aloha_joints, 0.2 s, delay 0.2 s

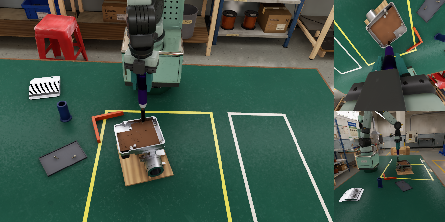R joints 24 17 28 119 -11 47 21, 389 -27 299, -1 0 -100, -18 -98 0, 35. Camera 1090 14 869, -72 4 -70, 1 100 5
[0.411, 0.304, 0.488, 2.072, -0.189, 0.824, 0.373, 0.37]

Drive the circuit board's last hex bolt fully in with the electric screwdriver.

[0.408, 0.311, 0.486, 2.066, -0.193, 0.824, 0.375, 0.28]
